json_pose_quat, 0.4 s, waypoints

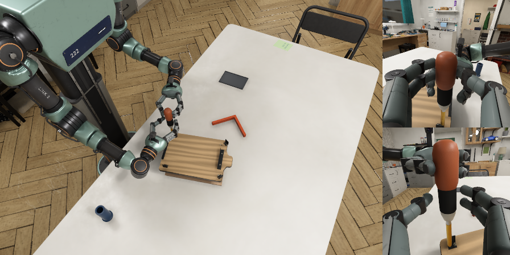R 393 17 214, -8 100 2, 100 8 0, 44, tips 0 -31 145, 12 30 147, -12 30 147. L 392 27 264, 41 -91 -6, -91 -41 0, 27, tips 0 22 145, 12 -22 146, -12 -22 146. Base. Camera 826 -446 1088, -32 46 -83, 86 50 -5
{"right": {"position": [0.393, 0.017, 0.214], "rotation": [0.524, -0.475, -0.516, -0.484], "gripper": 0.044, "thumb": [0.000, -0.031, 0.145], "index": [0.012, 0.030, 0.147], "middle": [-0.012, 0.030, 0.147]}, "left": {"position": [0.392, 0.027, 0.264], "rotation": [0.372, 0.612, -0.393, 0.577], "gripper": 0.027, "thumb": [0.000, 0.022, 0.145], "index": [0.012, -0.022, 0.146], "middle": [-0.012, -0.022, 0.146]}, "base": [0.000, 0.000, 0.000]}

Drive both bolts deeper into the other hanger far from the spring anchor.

{"right": {"position": [0.393, 0.017, 0.210], "gripper": 0.034, "thumb": [0.000, -0.026, 0.145], "index": [0.012, 0.025, 0.147], "middle": [-0.012, 0.025, 0.147]}, "left": {"position": [0.391, 0.027, 0.259], "gripper": 0.012, "thumb": [0.000, -0.009, 0.130], "index": [0.012, 0.004, 0.134], "middle": [-0.012, 0.006, 0.133]}}
